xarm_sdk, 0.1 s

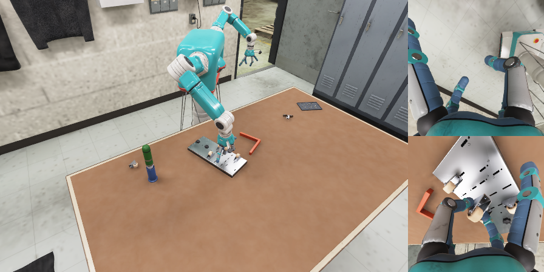R 259 -619 90, 9 18 -98, -91 42 0, 16, tips 0 -14 123, 83 0 118, 0 16 122, -86 0 117. L 315 490 91, 2 0 -100, 65 -76 1, 42, tips 0 28 124, 96 0 108, 0 -28 123, -92 0 112. Base. Camera 311 -1468 895, -15 75 -65, 98 19 0
right.set_servo_cartesian([259.1, -619.0, 89.5, -179.8, 11.7, -114.6])
right.set_gripper_position(111)
right.move_thumb(0.0, -13.9, 123.3)
right.move_index(82.9, 0.0, 118.1)
right.move_middle(0.0, 16.0, 122.5)
right.move_ring(-85.5, 0.0, 117.1)
left.set_servo_cartesian([315.2, 490.5, 91.5, 179.3, -0.6, 40.7])
left.set_gripper_position(284)
left.move_thumb(0.0, 27.7, 123.7)
left.move_index(96.1, 0.0, 108.4)
left.move_middle(0.0, -27.8, 123.4)
left.move_ring(-92.2, 0.0, 112.1)
base.move(0.0, 0.0, 0.0)

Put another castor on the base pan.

right.set_servo_cartesian([246.6, -652.1, 78.9, -179.9, 11.6, -115.0])
right.set_gripper_position(10)
right.move_thumb(0.0, -8.8, 120.9)
right.move_index(83.6, 0.0, 117.7)
right.move_middle(0.0, 8.6, 118.9)
right.move_ring(-88.7, 0.0, 114.4)
left.set_servo_cartesian([315.5, 490.5, 91.4, 179.3, -0.6, 40.7])
left.move_thumb(0.0, 27.8, 123.7)
left.move_index(96.2, 0.0, 108.3)
left.move_ring(-96.1, 0.0, 108.1)
